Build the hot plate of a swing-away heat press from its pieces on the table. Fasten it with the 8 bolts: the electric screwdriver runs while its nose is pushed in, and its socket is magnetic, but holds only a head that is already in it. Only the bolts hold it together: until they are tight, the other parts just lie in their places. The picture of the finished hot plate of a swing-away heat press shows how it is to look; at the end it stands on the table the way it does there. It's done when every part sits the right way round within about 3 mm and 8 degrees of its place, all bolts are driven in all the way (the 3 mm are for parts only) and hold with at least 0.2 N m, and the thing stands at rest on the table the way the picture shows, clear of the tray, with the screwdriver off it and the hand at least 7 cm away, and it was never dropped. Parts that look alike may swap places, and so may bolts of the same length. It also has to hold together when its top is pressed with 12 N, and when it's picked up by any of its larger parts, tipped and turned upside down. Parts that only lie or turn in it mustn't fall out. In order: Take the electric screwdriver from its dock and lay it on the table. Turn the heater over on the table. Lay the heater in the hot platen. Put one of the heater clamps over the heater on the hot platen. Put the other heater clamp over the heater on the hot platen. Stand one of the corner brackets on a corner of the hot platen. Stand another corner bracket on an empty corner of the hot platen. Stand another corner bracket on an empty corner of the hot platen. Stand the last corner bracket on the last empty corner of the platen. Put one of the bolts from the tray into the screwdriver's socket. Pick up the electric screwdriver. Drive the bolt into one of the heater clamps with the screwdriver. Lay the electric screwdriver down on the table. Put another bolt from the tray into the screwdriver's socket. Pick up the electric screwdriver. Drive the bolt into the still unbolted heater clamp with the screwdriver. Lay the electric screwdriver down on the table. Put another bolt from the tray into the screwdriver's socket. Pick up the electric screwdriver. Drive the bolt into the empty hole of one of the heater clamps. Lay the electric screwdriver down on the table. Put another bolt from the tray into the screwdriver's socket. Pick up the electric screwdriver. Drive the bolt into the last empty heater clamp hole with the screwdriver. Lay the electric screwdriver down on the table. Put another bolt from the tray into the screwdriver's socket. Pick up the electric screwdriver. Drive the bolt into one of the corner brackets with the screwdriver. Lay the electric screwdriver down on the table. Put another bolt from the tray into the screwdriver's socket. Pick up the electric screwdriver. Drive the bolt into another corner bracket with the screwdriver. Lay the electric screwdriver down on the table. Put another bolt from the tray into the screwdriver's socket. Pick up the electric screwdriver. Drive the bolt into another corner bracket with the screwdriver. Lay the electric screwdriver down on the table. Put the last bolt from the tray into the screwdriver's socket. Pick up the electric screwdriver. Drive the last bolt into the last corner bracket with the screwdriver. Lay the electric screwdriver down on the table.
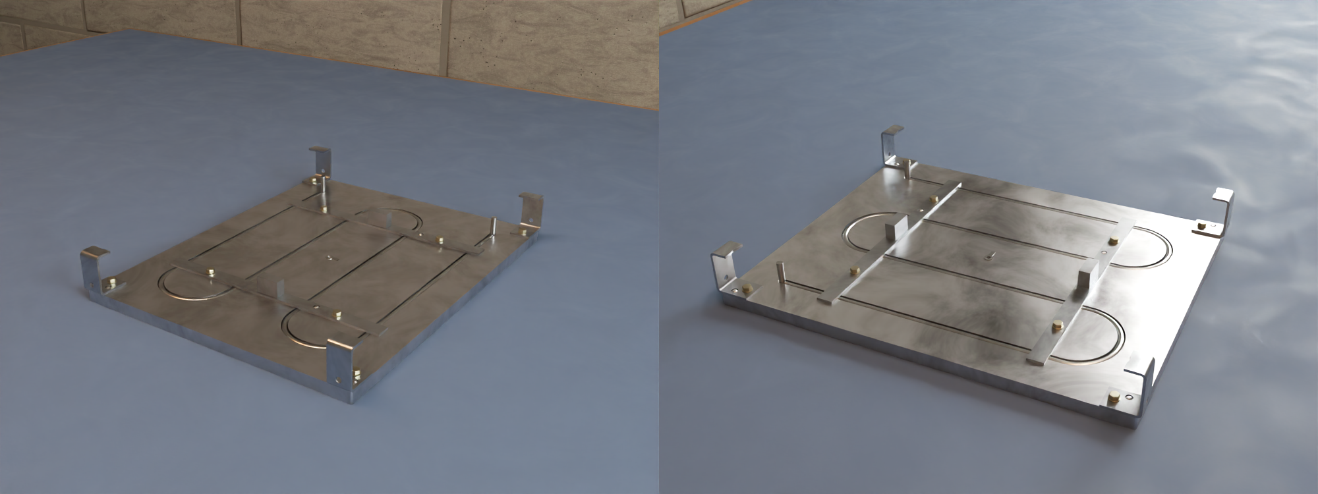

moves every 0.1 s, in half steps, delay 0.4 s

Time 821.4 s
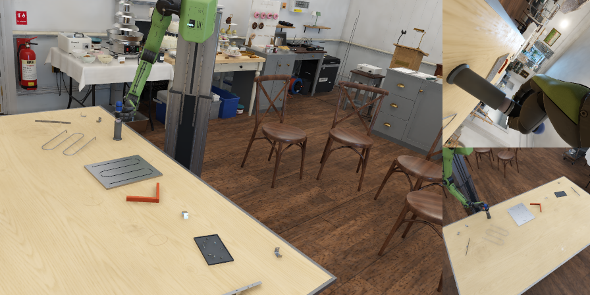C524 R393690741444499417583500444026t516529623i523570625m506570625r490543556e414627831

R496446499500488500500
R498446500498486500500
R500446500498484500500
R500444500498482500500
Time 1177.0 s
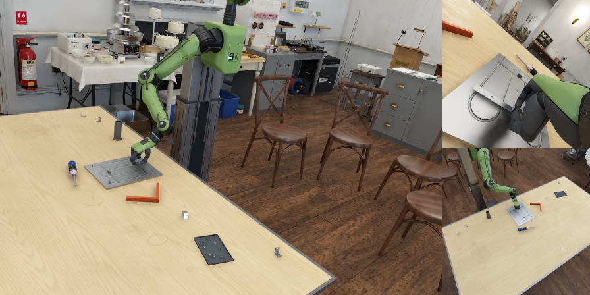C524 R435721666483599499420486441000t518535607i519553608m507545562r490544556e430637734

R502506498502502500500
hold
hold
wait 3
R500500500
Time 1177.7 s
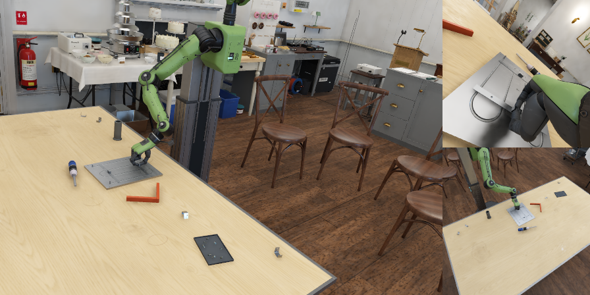C524 R435722665483599500420486442000t518535607i519553608m507545562r490544556e432638734

hold
hold
R500500500
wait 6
R500502500
R500504500
R500506500
R500506500500500498500
R500506500
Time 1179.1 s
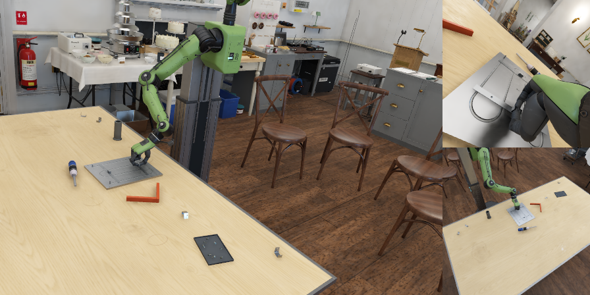C524 R435722665483599500420486442000t518535607i519553608m507545562r490544556e432638734

hold
hold
hold
hold
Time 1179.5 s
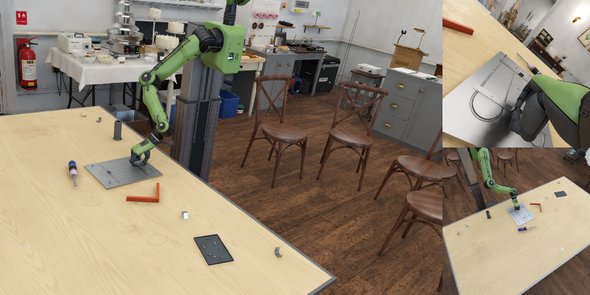C524 R435723665484599500420487442000t518535606i519554608m507545562r490544556e432638734

R500502500
Rt501504498i501496498
Rt500499500i500499500
Rt500498500i500501500
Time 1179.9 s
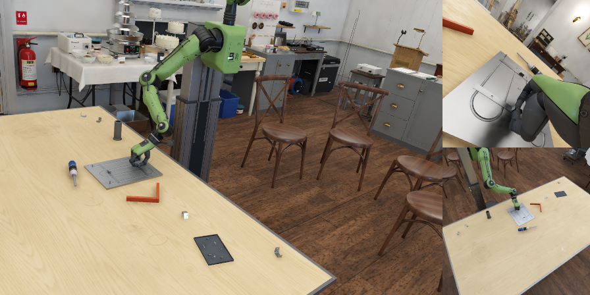C524 R435723665484599500420487442000t518535606i519554607m507545562r490544556e432638734

Rt500497501i500503500
Rt500495501i499505500
Rt500494500i499509500m500499503r500499502
Rt500495501i499507500m500499507r500499505
Rt500497500m500499509r500499505
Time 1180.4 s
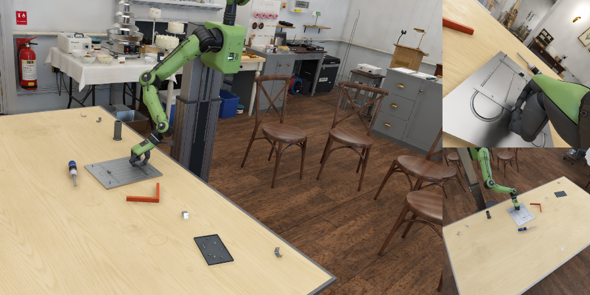C524 R435723665484599500420487442000t518535606i519554607m507545562r490544556e432638734

Rt500499500r500499505
Rm500500505r500499504
Rr500498504
hold
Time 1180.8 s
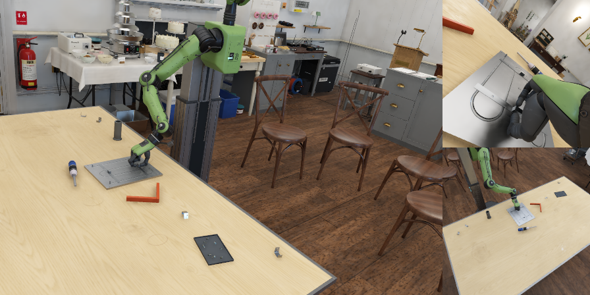C524 R435724665484599500420487442010t517529606i518562607m507544566r490543558e432638734

Rr500499502
hold
hold
Rt500500501
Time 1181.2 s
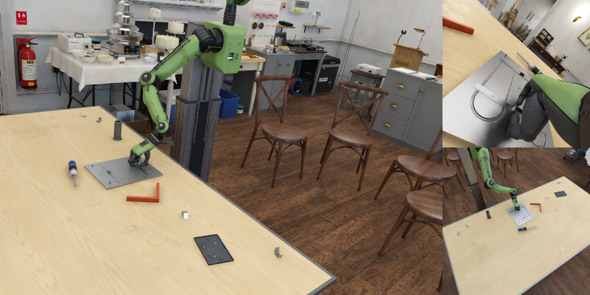C524 R435724665484599500420487442011t517528606i518564608m507543573r490541564e432638734

hold
Rt500501500
hold
hold
R500500500
Rt500499500
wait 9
Rt500500501
hold
hold
R500496500500500502500
R500488500
R500476498497500504500
R500466498495498503500t500502499
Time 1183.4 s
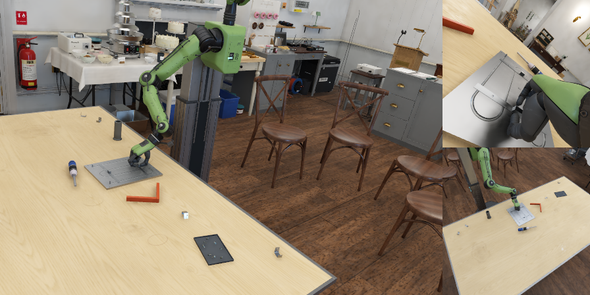C524 R435724665484599500420487442010t517529607i518564608m507543574r490540566e432638734

R500464500495498505500
R502472502
R502482502497500504500
hold
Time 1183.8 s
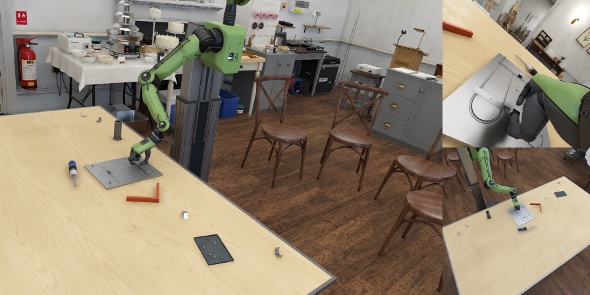C524 R435720665482598499420485442010t517529607i518564608m507543574r490540566e431637734

R500498500
hold
hold
hold
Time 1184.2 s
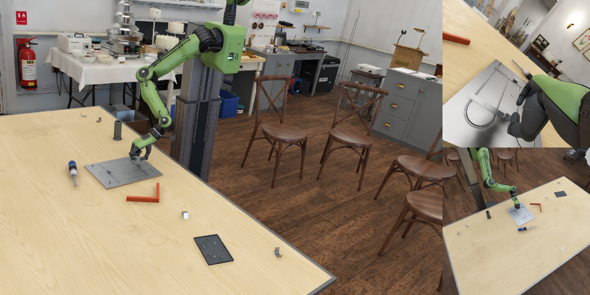C524 R435715665480598496421482442008t518530606i518564608m507543574r490540566e428633733

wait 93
R502504502498502498500t500499500i500501500
R501510504499506496500
R501518504499508496500
R502522502501504496500
R500520498503500496500
R500516500
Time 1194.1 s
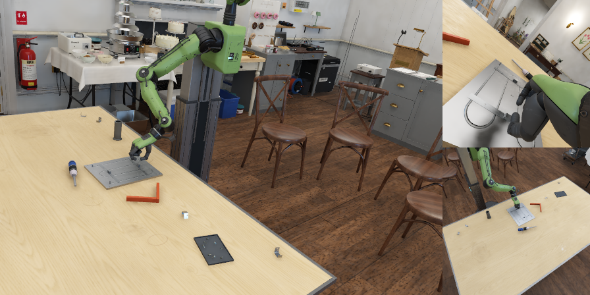C524 R435716665481598496420482443009t518530606i518564608m507543574r490540566e428633733

R500512500502500498500
hold
hold
hold
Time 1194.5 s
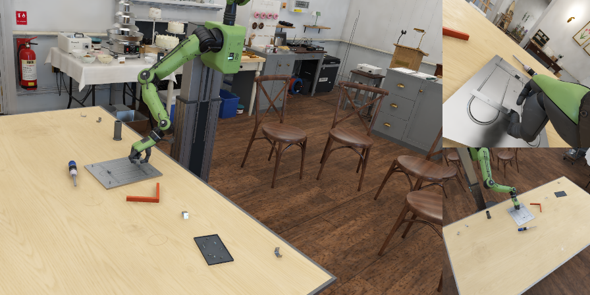C524 R435720665483599497418485445010t517530606i518565608m507544574r490540566e430636734

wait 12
R500502500
R500506500
R500508500502502498500
R500510500
R500508502
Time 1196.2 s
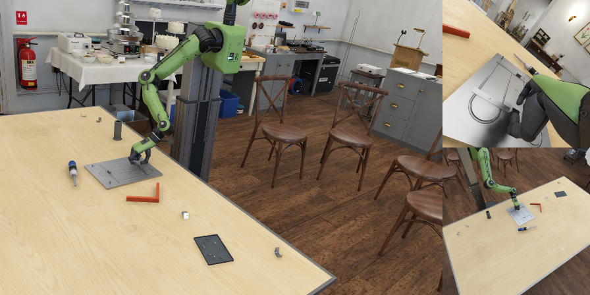C524 R435721666484599498418485445010t517530606i518565608m507544574r490540566e431637734

hold
hold
hold
hold
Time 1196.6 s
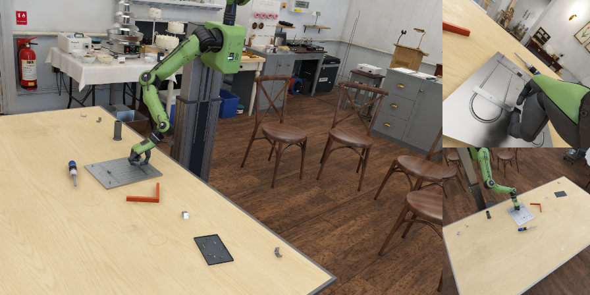C524 R435723665484599499418486445010t517530606i518565608m507544574r490540566e432638734

hold
Rt500505500i500495500
hold
Ri501495500
Ri501495500
Rt500501500i501495500
Rt500501500i500495500
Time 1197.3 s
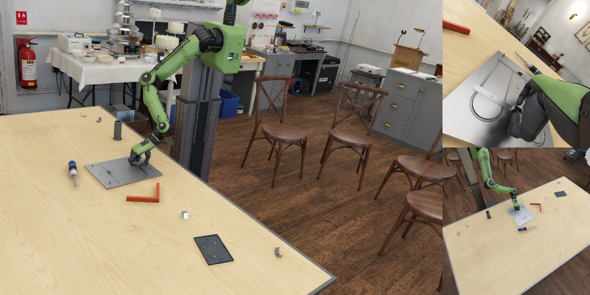C524 R435723666484599499418487445008t518530606i518564608m507544574r490540566e432639734

Rt500503500i500495500
Rt500500499i500499499
Rt501502498i501497497m500500499r500500498
Rt501505497i501495496m500500497r500500497
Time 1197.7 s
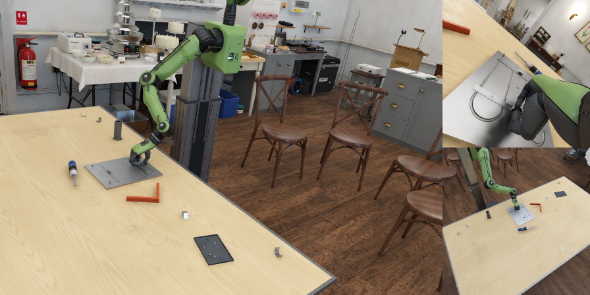C524 R435723666484599499418487445000t517535606i519557608m507544574r490540566e432639734

Ri501494497r500500497
Rt500506498i501494497m500500497r500500497
Ri501493497m500500497r500500497
Rm500500497r500500497
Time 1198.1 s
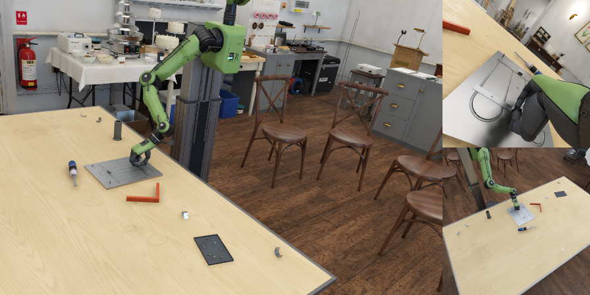C524 R435723666484599499418486445000t518535606i519555608m507544574r490540566e432639734

Rt500506497m500500497r500500497
Rm500500497r500501497
Rm500500497
Rm500500497r500501498
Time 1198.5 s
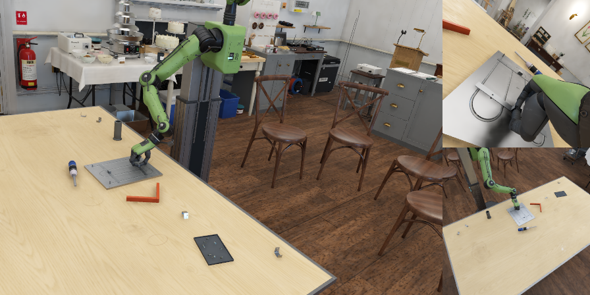C524 R435723666484599499418486445000t518536606i519555608m507544570r490540561e432639734

Rr500501498
R500498500m500501498
R500494500r500501499
R500490500500500502500r500501500
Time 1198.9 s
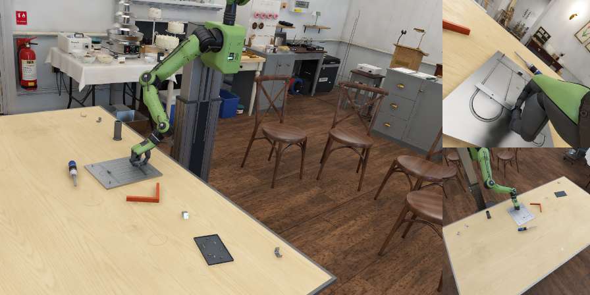C524 R435723666484599499418486445000t518536606i519555608m507544566r490541558e432639734

R500486500498500502500
R500490502
R500494502
R500498500
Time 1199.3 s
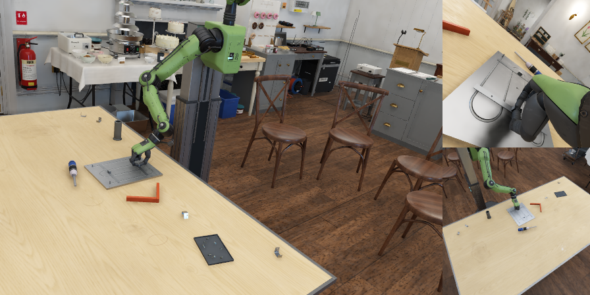C524 R435722666484599499418486445000t517536606i519554608m507545563r490542556e432638734

hold
hold
hold
hold
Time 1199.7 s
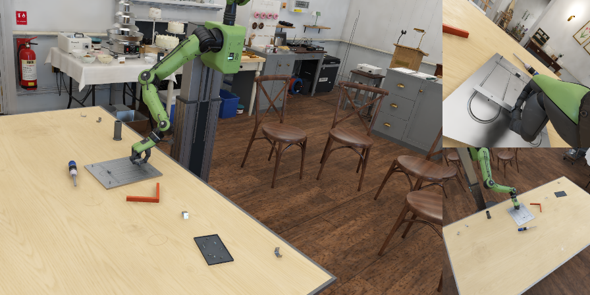C524 R435721666483599498418485445000t517536606i519554608m507545563r490543556e431637734

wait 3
Ri502493496
hold
hold
Rt501506498
hold
hold
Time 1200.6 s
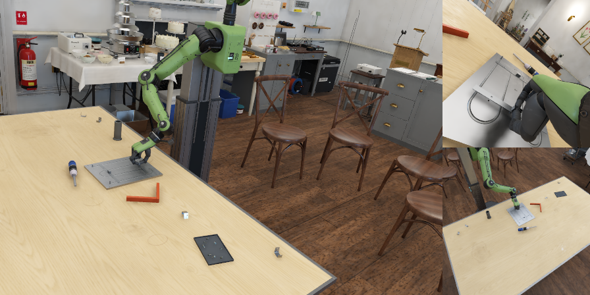C524 R435721666483599498418485445000t517536606i520554608m507545563r490543556e431637734

hold
hold
hold
Ri500493495
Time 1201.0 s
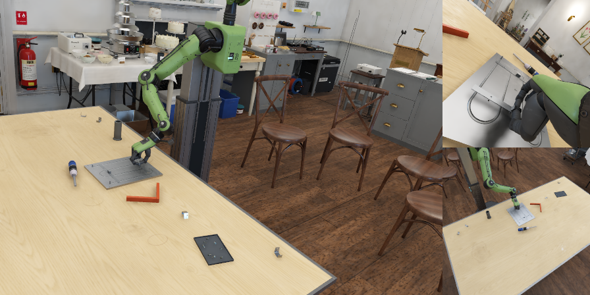C524 R435721666483599498418485445000t518536606i521554608m507545563r490543556e431637734

hold
hold
hold
hold
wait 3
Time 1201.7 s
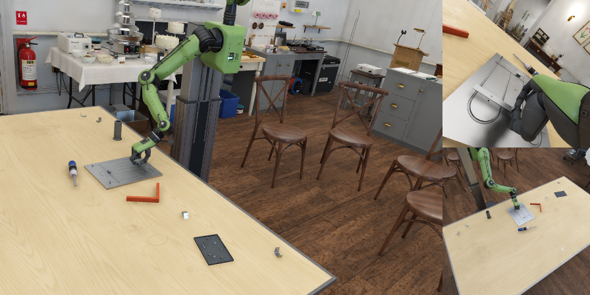C524 R435721666483599498418485445000t517536606i520554608m507545563r490543556e431637734

hold
R500500500500496500500
R500504500500490498500
R500504500501486496500
hold
R500500500
hold
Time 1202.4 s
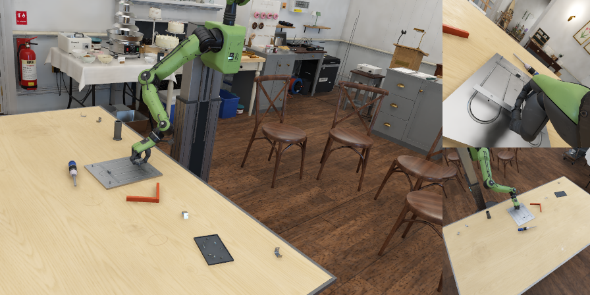C524 R435721666484599498418485444000t517536606i520554608m507545563r490543556e431637734

hold
hold
hold
hold
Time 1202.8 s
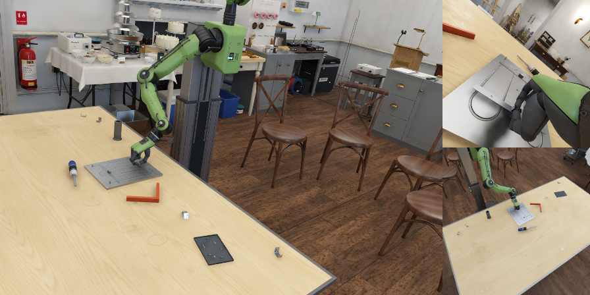C524 R435721666485599497422487439000t517536606i520554608m507545563r490543556e429635735

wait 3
R500500500t502506497
R500506500504502503500
R500510500506504503500
R500510500
R500506498
hold
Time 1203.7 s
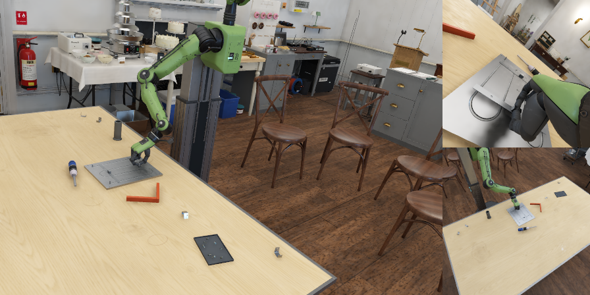C524 R435722666485599497421487440000t518536606i520554608m507545563r490543556e429636735

hold
Ri501493496
hold
hold
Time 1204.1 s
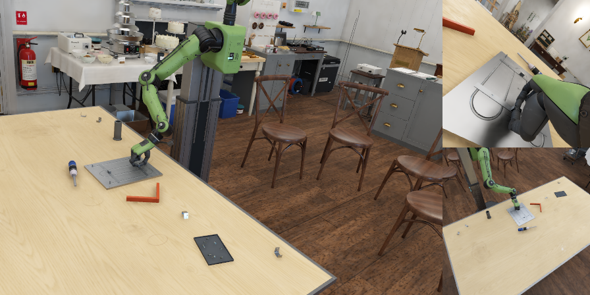C524 R435723666484599500421487441000t518535606i520554607m507545563r490543556e432638734

hold
Rt500503499i500496498
Rt499500500i500499500
Rt500498500i500501500
R500502500t500497501i500503500
Rt501496501i500504500
Rt500495500i499507500m500499503r500499502
